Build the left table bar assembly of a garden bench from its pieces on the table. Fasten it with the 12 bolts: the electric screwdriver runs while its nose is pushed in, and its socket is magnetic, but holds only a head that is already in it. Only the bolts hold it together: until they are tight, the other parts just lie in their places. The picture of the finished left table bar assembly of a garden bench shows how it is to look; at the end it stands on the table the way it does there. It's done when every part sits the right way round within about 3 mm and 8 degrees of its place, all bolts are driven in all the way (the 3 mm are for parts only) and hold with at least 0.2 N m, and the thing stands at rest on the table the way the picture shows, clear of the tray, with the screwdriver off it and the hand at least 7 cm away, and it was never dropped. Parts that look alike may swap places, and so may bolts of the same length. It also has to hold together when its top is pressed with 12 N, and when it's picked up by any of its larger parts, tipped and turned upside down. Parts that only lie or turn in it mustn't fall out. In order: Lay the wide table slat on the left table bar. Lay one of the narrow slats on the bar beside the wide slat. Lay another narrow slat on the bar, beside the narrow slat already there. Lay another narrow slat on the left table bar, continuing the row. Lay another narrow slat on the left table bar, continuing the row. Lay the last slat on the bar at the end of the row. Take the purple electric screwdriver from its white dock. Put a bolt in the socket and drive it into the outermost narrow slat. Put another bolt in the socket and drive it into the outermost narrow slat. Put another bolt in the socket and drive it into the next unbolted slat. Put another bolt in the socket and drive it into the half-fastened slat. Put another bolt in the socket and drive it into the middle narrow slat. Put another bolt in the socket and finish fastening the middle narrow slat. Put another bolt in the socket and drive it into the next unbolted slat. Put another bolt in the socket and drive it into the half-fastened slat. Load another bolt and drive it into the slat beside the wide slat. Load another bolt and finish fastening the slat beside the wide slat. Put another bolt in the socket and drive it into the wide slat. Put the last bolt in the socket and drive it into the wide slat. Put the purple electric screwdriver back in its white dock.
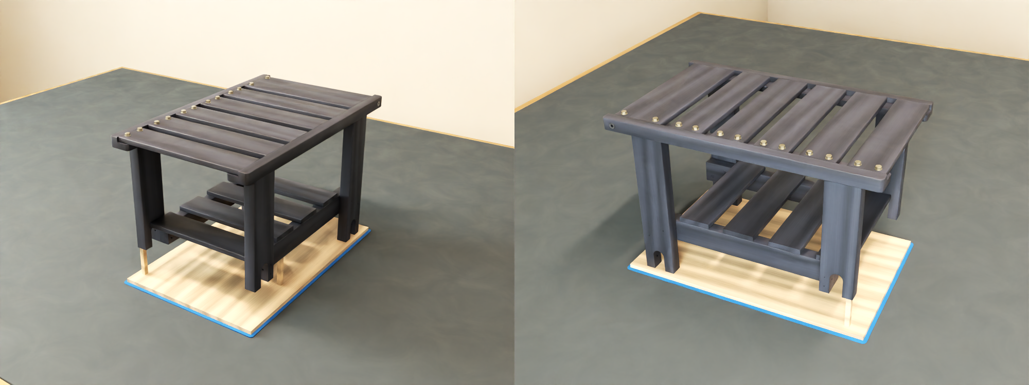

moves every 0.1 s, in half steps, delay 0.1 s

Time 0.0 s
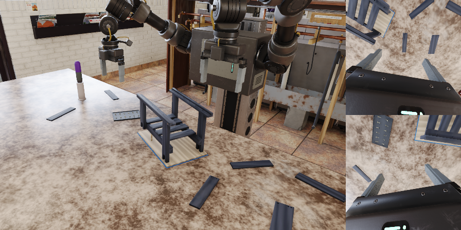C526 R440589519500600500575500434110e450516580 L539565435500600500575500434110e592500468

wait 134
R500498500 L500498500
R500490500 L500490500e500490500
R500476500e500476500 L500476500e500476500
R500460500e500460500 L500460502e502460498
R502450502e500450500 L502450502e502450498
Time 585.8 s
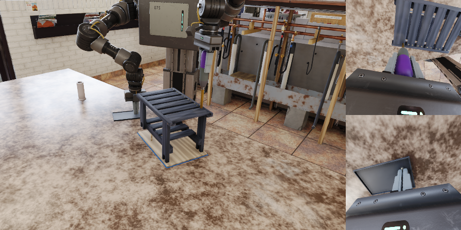C526 R457654567500600500596500527002e404554565 L532567482497600498459500591033e583483520

hold
hold
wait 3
R500502498500498500500
R500494498500494498500 L498508500
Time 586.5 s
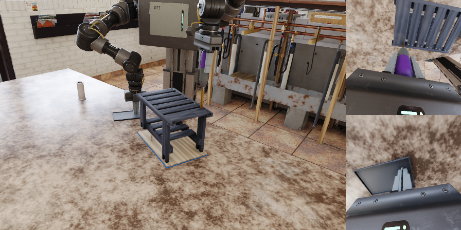C526 R457654567500600500596500527002e404554565 L532567482497600498459500591033e583483520

R502484498498486496500 L498510500
R504472498492468490500
R508466496488448484500e460472512 L500508500
R510466494482434482500 L500508500
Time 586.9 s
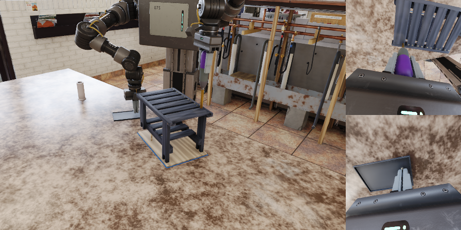C526 R458650567504600497591497541002e399551566 L532567482497600498459500591033e583483520

R510468492478430482500
R510468492474428482500
R510468492472426484500e438490539
R512470494468428486500
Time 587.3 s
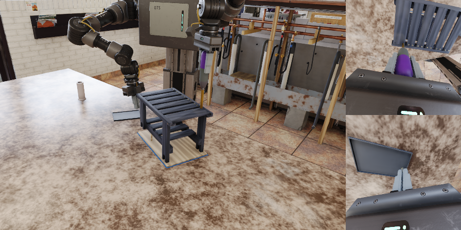C526 R460643565520597488561498579002e388548573 L532567482497600498459500591033e583483520

R512472494466430486500 L500508500
R512474494462430488500 L500510500
R512472492460432490500e448512550
R512474492456434494500
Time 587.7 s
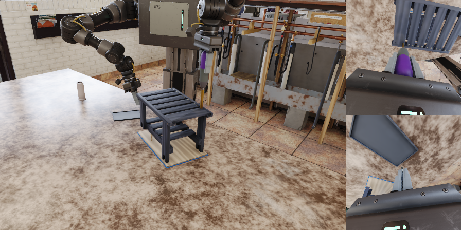C526 R462638564534592480523513597002e380549580 L532567482496600498459500591033e583483520

R512472492454436494500 L500508500
R510472492450436496500
R510472492448438496500e459520560
R510472494446440497500
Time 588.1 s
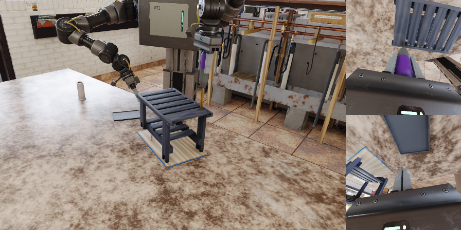C526 R464632563550581470477546586002e369553593 L532567482497600498459500591033e583483520

R510472492442444499500
R510474492440446501500 L500510500
R510472492438450501500
R512472492436452503500
